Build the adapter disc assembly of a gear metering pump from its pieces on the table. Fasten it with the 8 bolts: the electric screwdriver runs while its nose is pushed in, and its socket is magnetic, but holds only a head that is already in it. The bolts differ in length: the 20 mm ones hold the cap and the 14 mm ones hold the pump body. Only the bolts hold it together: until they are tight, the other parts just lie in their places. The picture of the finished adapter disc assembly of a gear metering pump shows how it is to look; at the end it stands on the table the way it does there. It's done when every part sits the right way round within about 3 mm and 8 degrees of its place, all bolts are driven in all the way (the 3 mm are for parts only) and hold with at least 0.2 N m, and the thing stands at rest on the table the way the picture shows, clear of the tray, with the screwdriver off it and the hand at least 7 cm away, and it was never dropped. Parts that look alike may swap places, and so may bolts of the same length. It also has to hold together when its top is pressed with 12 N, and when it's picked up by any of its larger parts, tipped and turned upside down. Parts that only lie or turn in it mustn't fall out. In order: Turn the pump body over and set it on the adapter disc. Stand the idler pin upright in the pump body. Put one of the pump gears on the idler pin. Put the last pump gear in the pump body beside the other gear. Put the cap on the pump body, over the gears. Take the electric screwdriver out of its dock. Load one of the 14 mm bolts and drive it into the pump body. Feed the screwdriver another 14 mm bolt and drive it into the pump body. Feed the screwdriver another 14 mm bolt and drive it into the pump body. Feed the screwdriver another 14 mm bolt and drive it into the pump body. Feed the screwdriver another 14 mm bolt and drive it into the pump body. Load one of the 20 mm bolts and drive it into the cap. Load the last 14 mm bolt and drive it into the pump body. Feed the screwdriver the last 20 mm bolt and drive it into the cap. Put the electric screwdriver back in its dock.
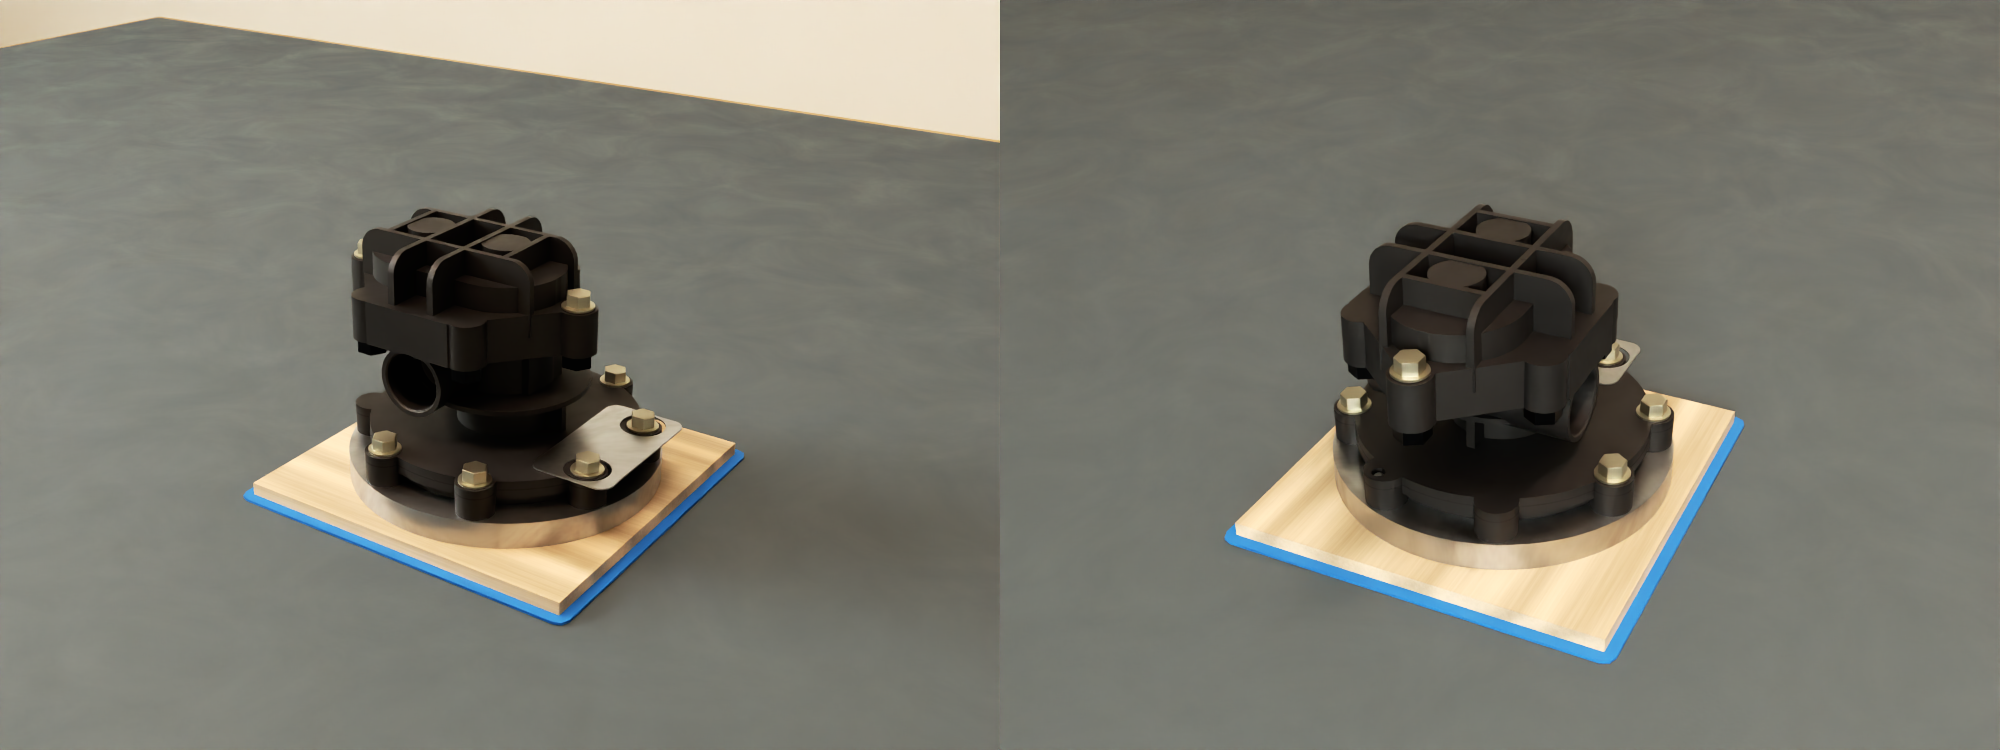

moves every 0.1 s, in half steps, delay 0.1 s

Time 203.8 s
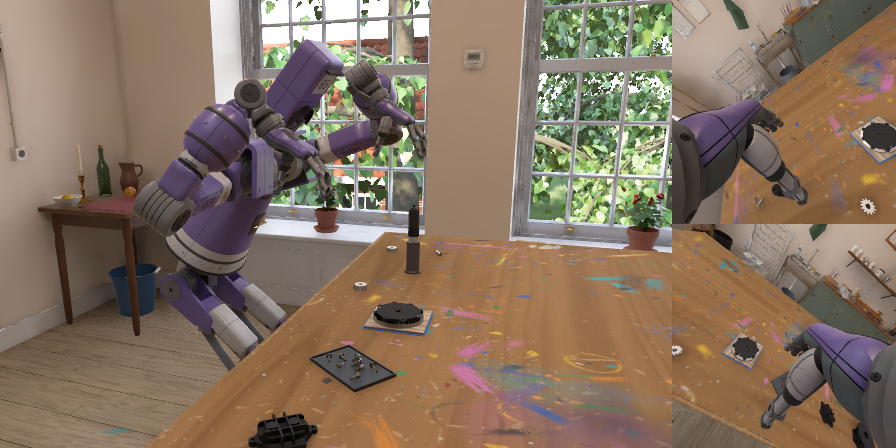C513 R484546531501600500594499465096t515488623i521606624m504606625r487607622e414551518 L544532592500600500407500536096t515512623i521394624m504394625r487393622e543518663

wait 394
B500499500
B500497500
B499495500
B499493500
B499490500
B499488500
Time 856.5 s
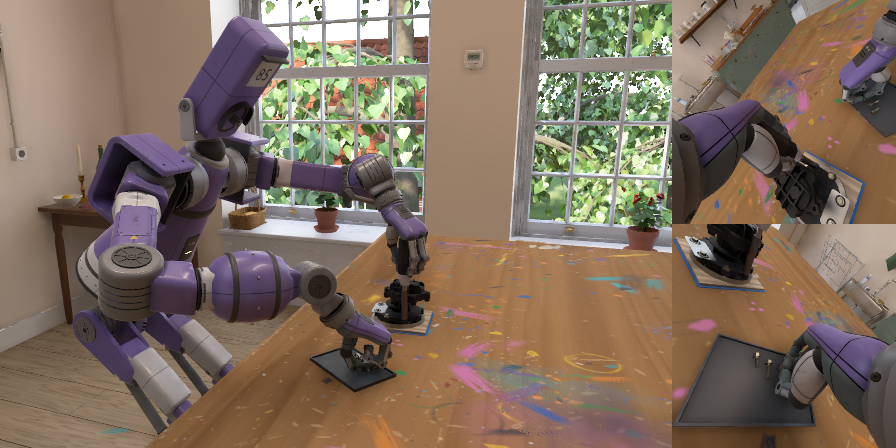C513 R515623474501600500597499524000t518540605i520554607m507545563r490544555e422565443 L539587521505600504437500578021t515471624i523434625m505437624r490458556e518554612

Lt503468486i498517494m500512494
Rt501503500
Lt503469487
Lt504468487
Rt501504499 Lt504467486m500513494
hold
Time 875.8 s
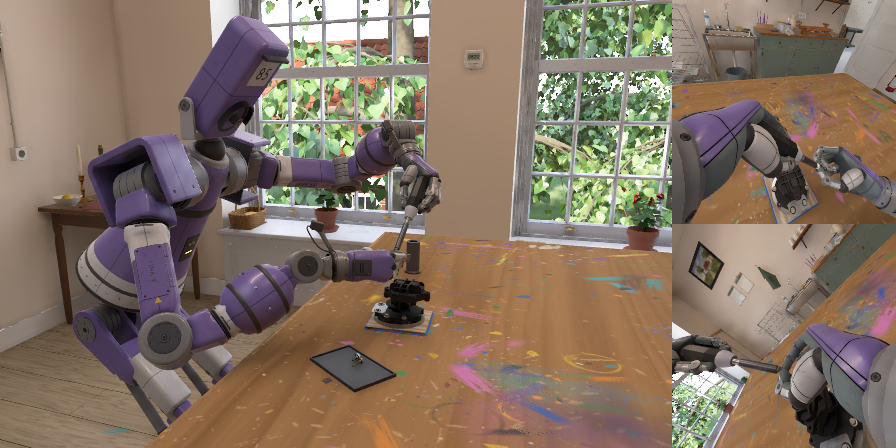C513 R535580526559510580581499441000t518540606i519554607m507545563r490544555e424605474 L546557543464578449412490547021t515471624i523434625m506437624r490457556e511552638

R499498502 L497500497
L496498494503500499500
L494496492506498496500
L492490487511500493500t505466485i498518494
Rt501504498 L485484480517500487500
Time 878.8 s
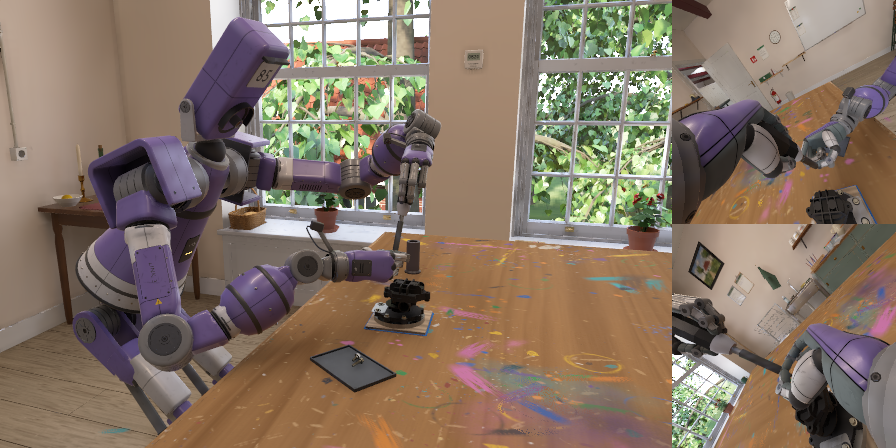C513 R535580526559510580581499441000t518540606i519554607m507545563r490544555e424606474 L541551533486594470511532594021t515471624i524434625m506437624r490457556e517552621

L493496496513464506500
L495496496509472505500
L498496499504486501500
L502494501500496500500
L501494503i497518494
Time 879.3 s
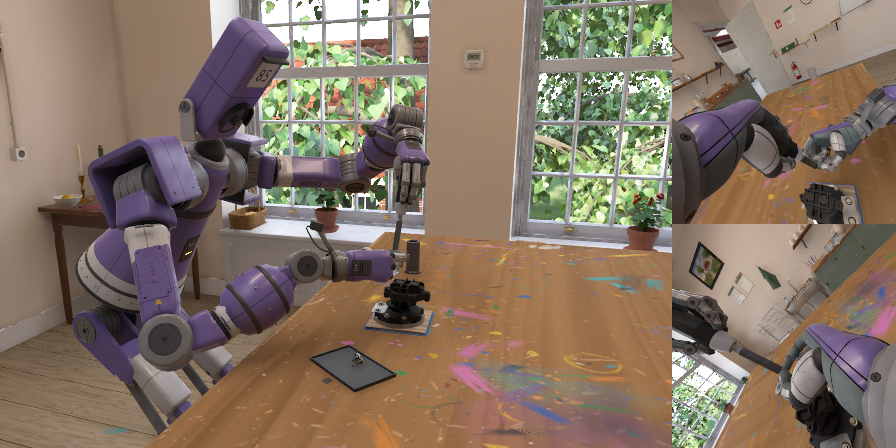C513 R535580526559510580581499441000t518540606i519554607m507545563r490544555e424606474 L540551532490597476484522596021t515471624i524434625m506437624r490457556e516549624

Rt501505497 L501494503
hold
hold
L500496500
hold
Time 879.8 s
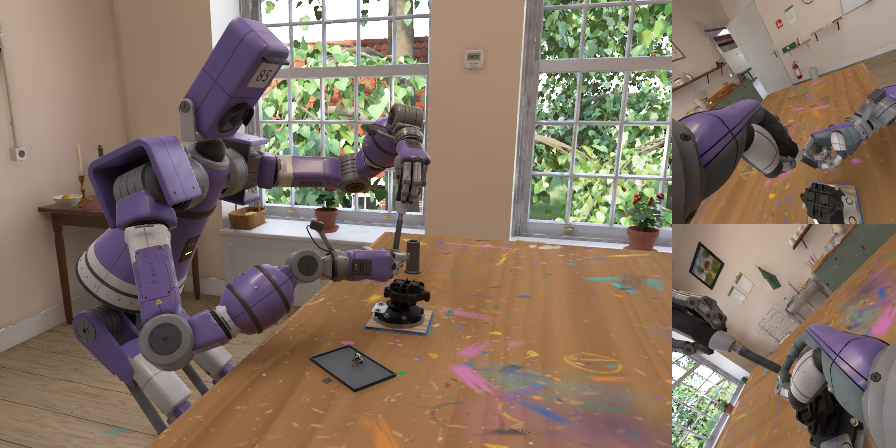C513 R535580526559510580581499441000t519540606i519554607m507545563r490544555e424606474 L540550533490596476484522596021t516471624i524434625m506437624r490457556e516549624

hold
L500496500
hold
hold
hold
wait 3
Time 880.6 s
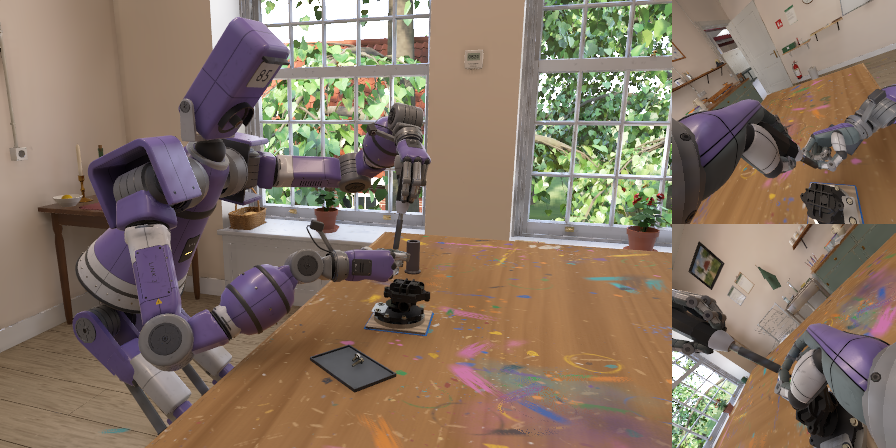C513 R535580526559510580581499441000t519540606i519554607m507545563r490544555e424606474 L540550533490596476484522596021t516471624i524434625m506437624r490457556e516549624

Lm499515493
hold
hold
Li498518494
hold
Lm500514493
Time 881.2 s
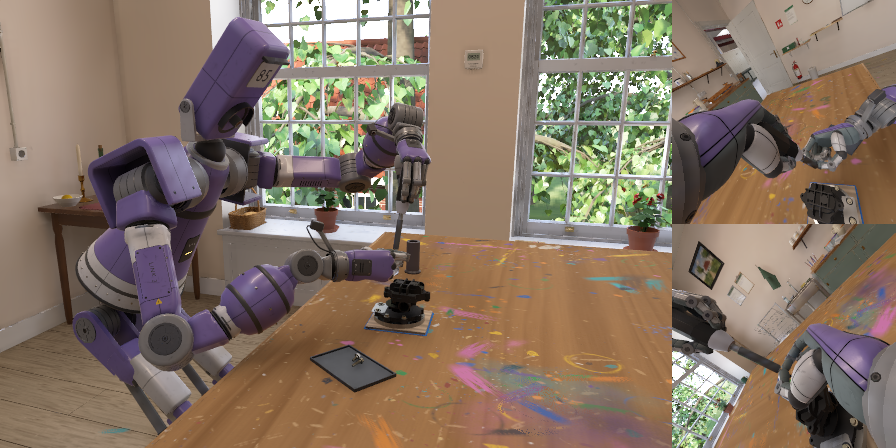C513 R535580526559510580581499441000t519540606i519554607m507545563r490544555e424606474 L540550533490596476484522596021t516471624i524434625m506438624r490457556e516549624

Lt504467486i497517494
hold
Rt499505497
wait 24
Lt503467486
hold
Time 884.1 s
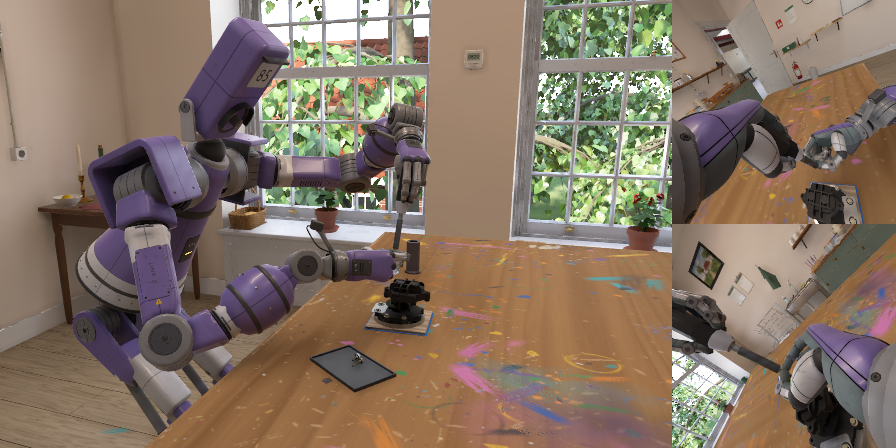C513 R535580526559510580581499441000t518540606i519554607m507545563r490544555e424606474 L540550533490596476484522596021t516471624i524434625m506438624r490457556e516549624

hold
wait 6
Lt504467486
hold
Ri501495498
hold
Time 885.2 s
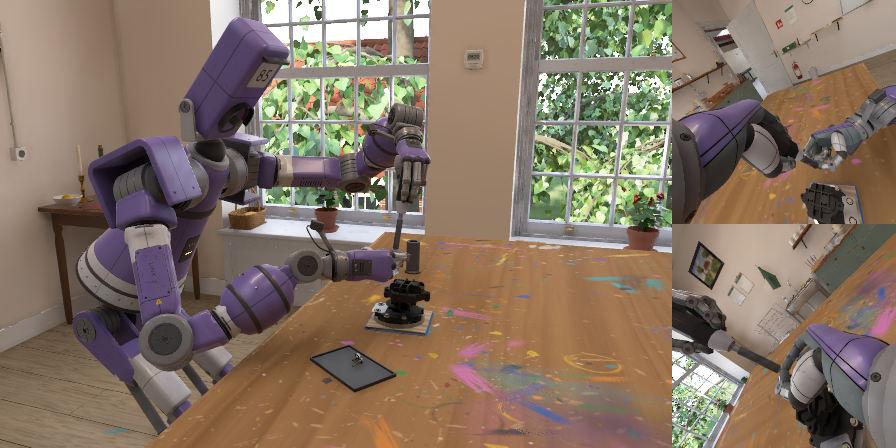C513 R535580526559510580581499441000t518540606i519554607m507545563r490544555e424606474 L540550533490596476484522596021t515471624i524434625m506437624r490457556e516549624

hold
hold
hold
hold
hold
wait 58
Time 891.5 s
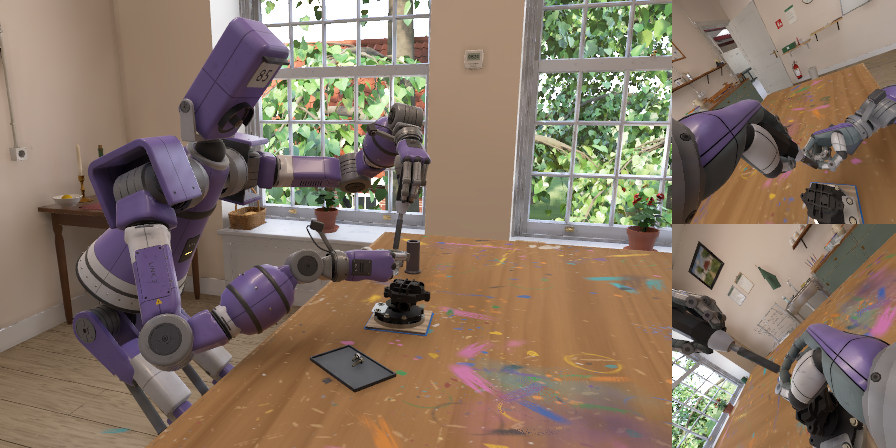C513 R535580526559510580581499441000t518539606i519554608m507545563r490544555e424606474 L540550533490597476484522596021t515471624i524434625m506438624r490457556e516548624

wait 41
Rt500504498i500497498
Rt500501499i500499499
Rt500499500i500501500
Rt500498500i500501500
Rt500497500i500502500 Lm499513494
Rt500497500i500503500
Rt500497500i500504500
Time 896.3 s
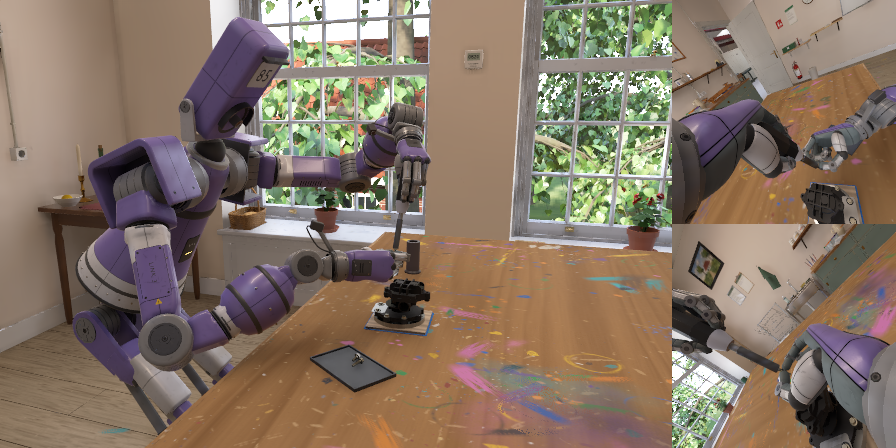C513 R535580526559510580581499441000t518537606i519556607m507545563r490544555e424606474 L540550533490596476484522596021t515471624i524434625m506438624r490457556e516548624

hold
Rm500499505r500498504 Li498517494
Rt500499500i499501500m500498507r500497506 Lt504466485
R499502497m500499509r500498507
R493516489r500499506 L499492504501502498500
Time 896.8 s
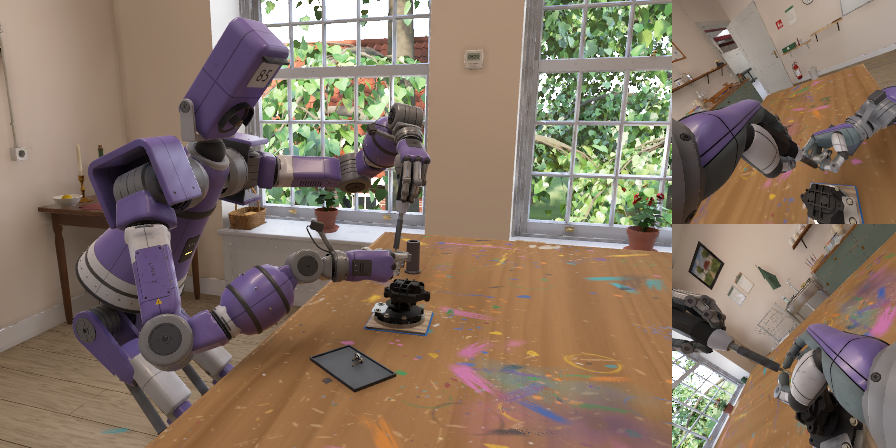C513 R535580526559510580581499441001t518535606i519559607m507543568r490541560e424606474 L540550533490596476484523596021t515471624i524434625m506438624r490457556e516548624

R485528480497500501500m499501504r500499505 L494490506501506492500
R482526471485498506500 L480502508501510484500
R482522467476498509500m500500502 L472516510503516478500
R480520464469498511500m500500501 L467524510504520476500t504467486
R480522464467496512500e490448442 L465524512504520474500e491506527
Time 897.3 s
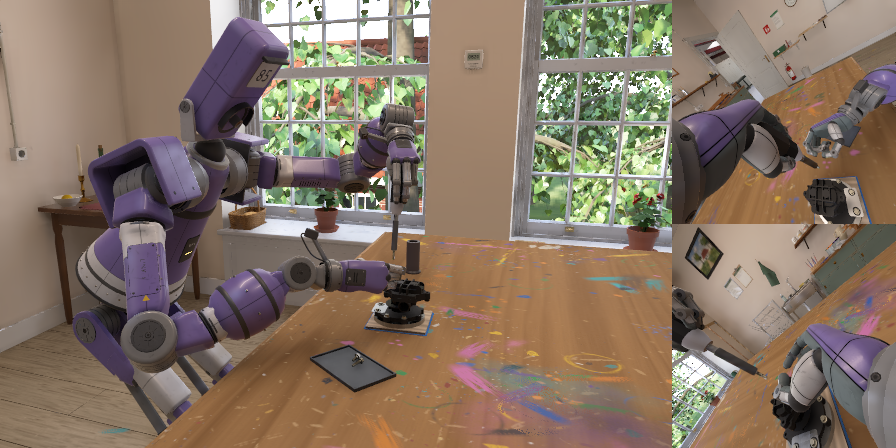C513 R531587520557523579581496442002t518534606i518560607m506543574r490540566e419602467 L536551535501597478497522597021t515471624i524434625m506437624r490457556e516549626

R480520464467496512500 L465526512506518475500
R481518460467496512500 L465526512507520473500
R483518463467494512500 L467524510506520475500
R481520462467494512500 L467524512508518475500
R481520462468494515500e495446463 L465526512510518476500
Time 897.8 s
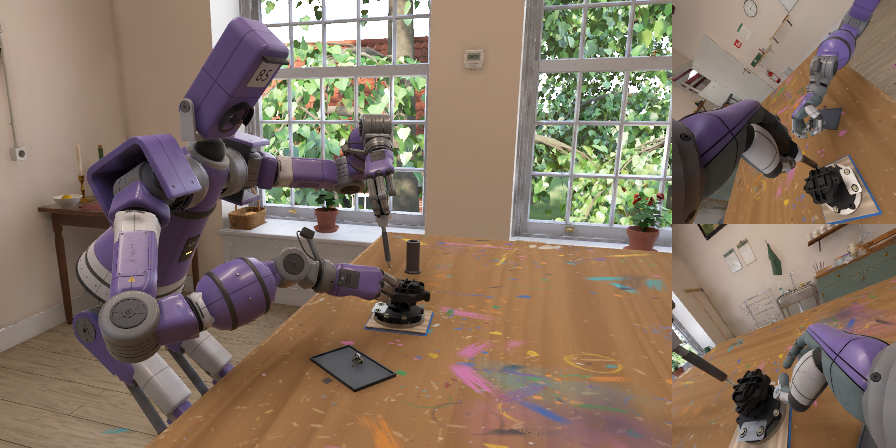C513 R525594509550553569585488448002t518534606i518560607m506543574r490540566e416589454 L527559538521596481519515597021t515471624i524434625m506438624r490457556e513551633

R482518465468494515500 L465526512510518476500
R482516465468492515500 L467526510510518476500
R483518467468492515500 L473524510511516480500
R483518467468492515500 L488524504506510487500
R483518469468492515500 L500524500504504495500
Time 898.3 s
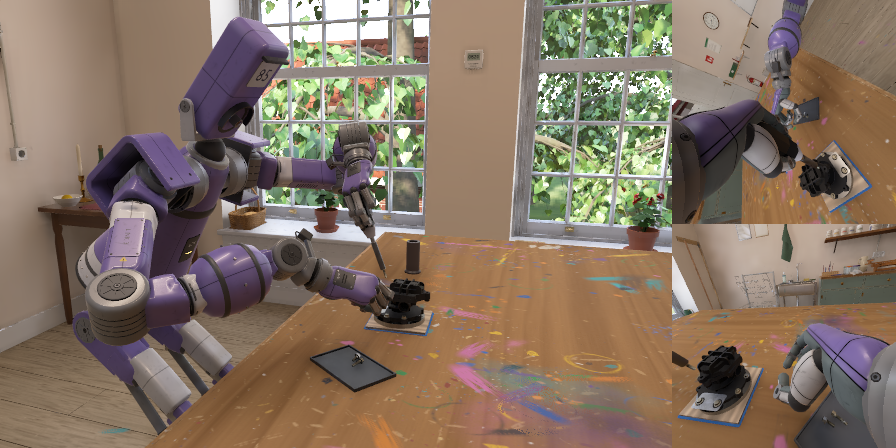C513 R520600499537577552589485458002t518534606i518560607m506543574r490540566e415577446 L520566541539591485536501593021t515471624i524434625m506438624r490457556e512553636

R483520469470490515500 L503514499
R482520467469490517500
R482522465469490517500
R484522465469490517500
R483522467471490518500
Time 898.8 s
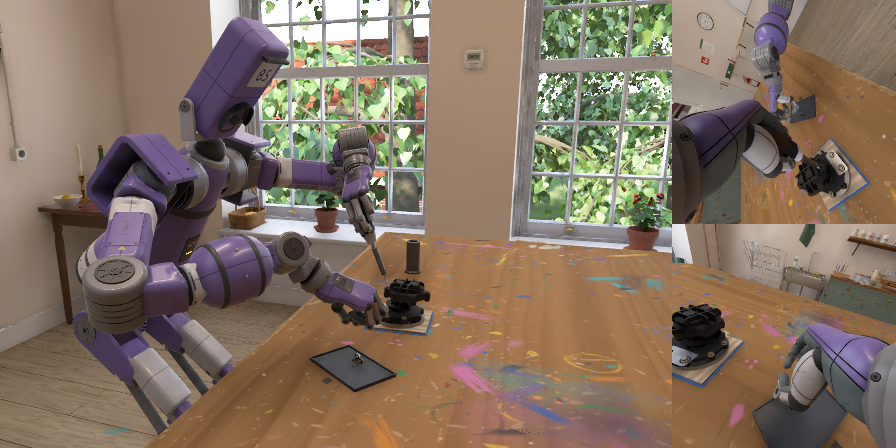C513 R514606489521593529595488470002t518534606i518560607m506543574r490540566e416570443 L520569541540590485536499593021t515471624i524434625m506438624r490457556e512554636

R483522467471490518500
R483522467471490518500e511484497
R484520472474492517500
R488514479479494512500
R492512485486494510500
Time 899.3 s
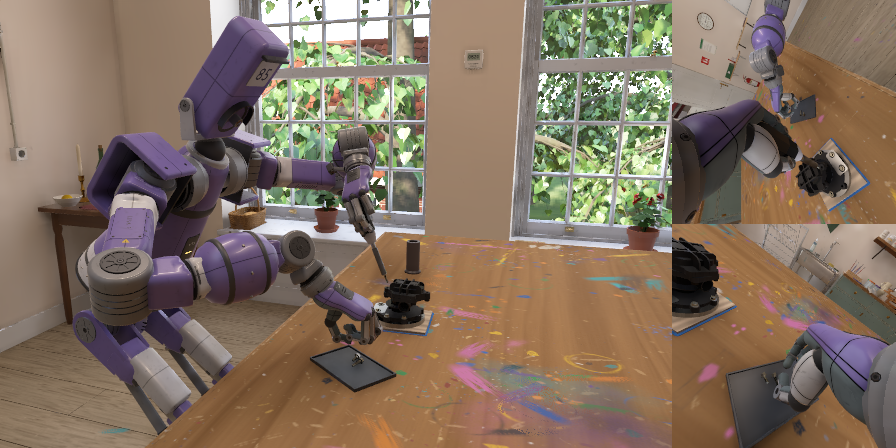C513 R509612480504600505598497480002t518534606i518560607m506543574r490540566e418567442 L520568541540591485536499593021t515471624i524434625m506438624r490457556e511554636

R497506491
R499502497497500501500
hold
hold
hold
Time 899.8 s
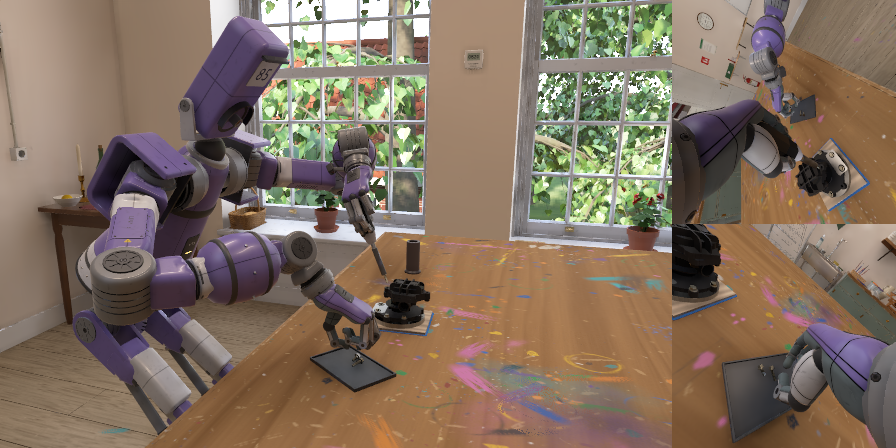C513 R509614478501600500598499482002t518534606i518560607m506543574r490540566e419567443 L520568541540591485536499593021t515471624i524434625m506438624r490457556e511554636

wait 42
Li497518494
hold
hold
hold
hold
hold
hold
hold
hold
hold
hold
hold
hold
hold
hold
Lt503467486
hold
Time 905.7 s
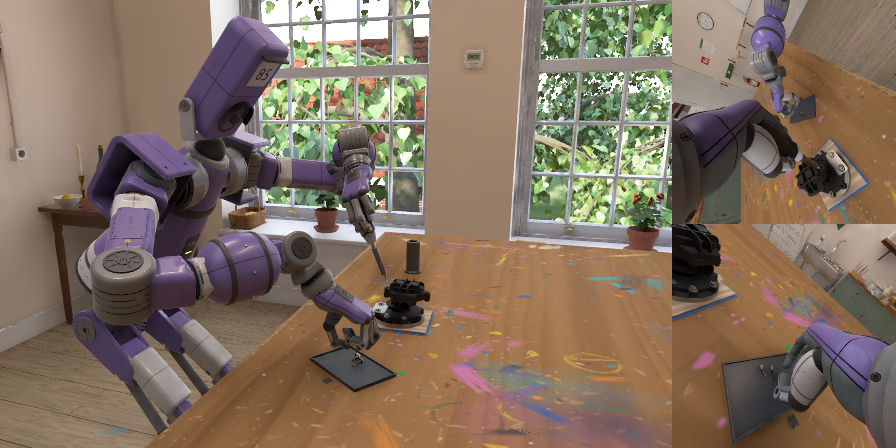C513 R509614478501600500598499482002t518534606i518560607m506543574r490540566e419567443 L520568541540591485536499593021t515471624i523434625m506438624r490457556e511554636

hold
hold
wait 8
R500508506 L501504498
R501518517500504500500 L501510498
R503524522500506500500 L501512498
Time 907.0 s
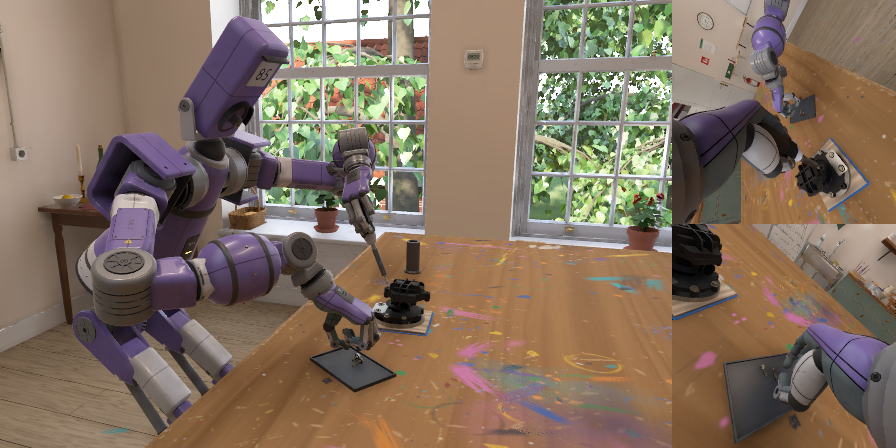C513 R509615479501600500598499482002t518534606i518560607m506543574r490540566e419567443 L520569540540591485536499593021t515471624i523434625m506438624r490457556e511554636

R504524520500504500500 L501508498
R502522513 L500504500
R500516506500502500500 L500504500
R500512500 L499504502
R501512498 L497504501
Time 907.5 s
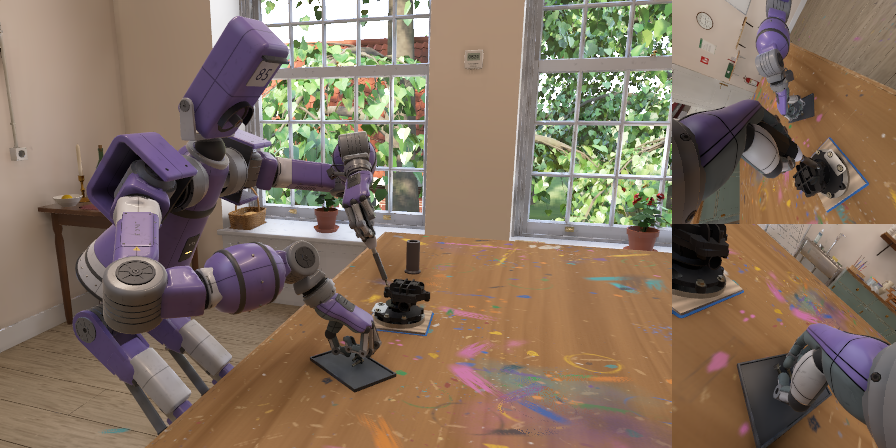C513 R509620483501600500598499478002t518534606i518560607m506543574r490540566e422571445 L521571540540590485536499593021t515471624i523434625m506438624r490457556e511555636

R499510502 L496504501
R501504504 L496500501
R502502507 L495500503t504467486
R502502507
R501504504 L512496496504500512500
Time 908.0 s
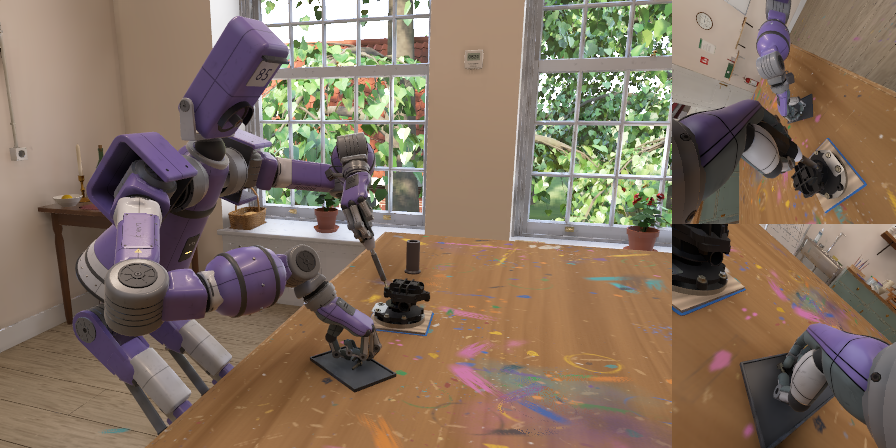C513 R510622483501600500598499478002t518534606i518560607m506543574r490540566e422572445 L520572541540590485536499593021t514471624i523434625m505437624r490457556e511556637

R501502503 L529492488508500526500
L542492487510500533500
L547492486510500533500
L544492487509500530500t505467486
Ri500500501 L544492487510500528500
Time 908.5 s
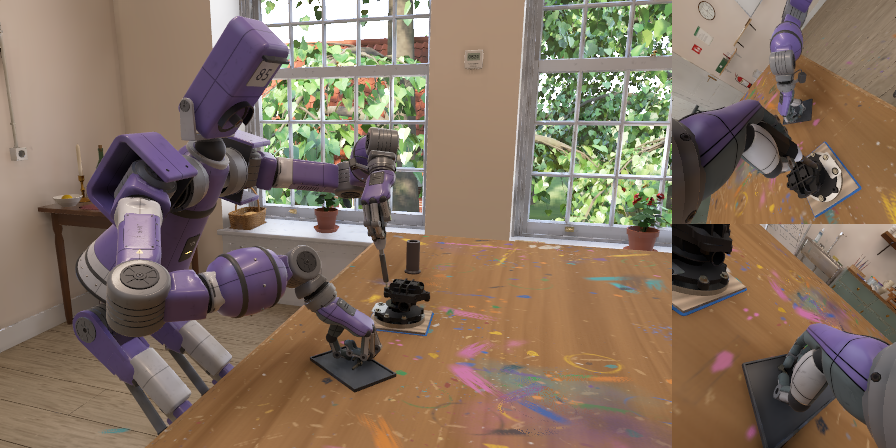C513 R510622484501600500598499478002t518534606i518560607m506543574r490540566e423573446 L528571538517598493537501593021t514471624i523434625m505437624r490457556e514554628

L530496491506500519500
L512498496
L502498501500498500500
L500498500
hold
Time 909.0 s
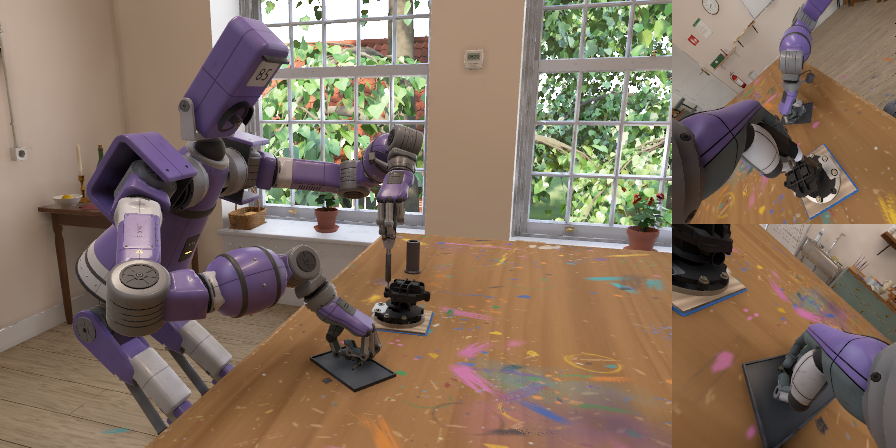C513 R510622484501600500598499478002t518534606i518560608m506543574r490540566e423573446 L533570537505600496536502593021t515471624i523434625m505438624r490457556e516553621

hold
Ri499501500
hold
hold
hold
hold
hold
hold
hold
hold
hold
hold
hold
hold
hold
Lt504467486
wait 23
L495498503499500496500
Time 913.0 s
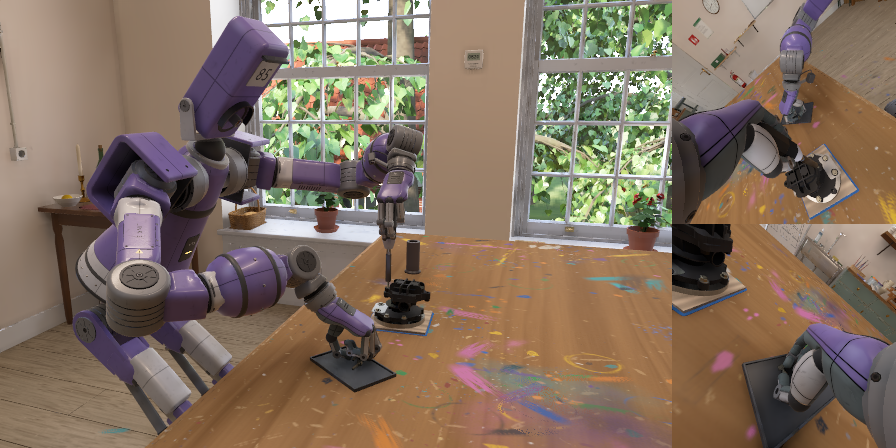C513 R510622484501600500598499478003t518534606i518560608m506543574r490540566e423573446 L533571537505600496536502593021t515471624i523434625m505438624r490457556e516553621

L477502507495500484500
L460506514491500470500e486504554
L451508515489500463500
L456508513490502467500
L473504506494502481500
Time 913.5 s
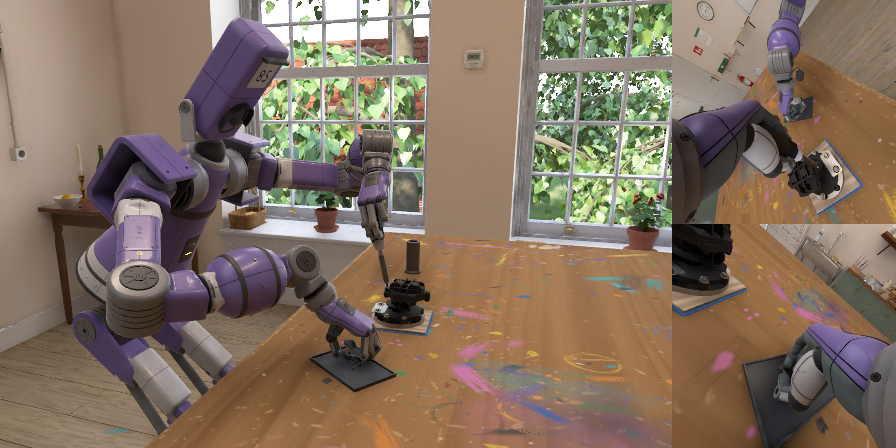C513 R510622484501600500598499478003t518534606i518560608m506544574r490540566e423573446 L525572539528595490536499593021t515471624i523434625m505438624r490457556e514554631

L487500500
L495498496
L496498494499500502500
Ri500499500 L497496495
L502496494501500504500
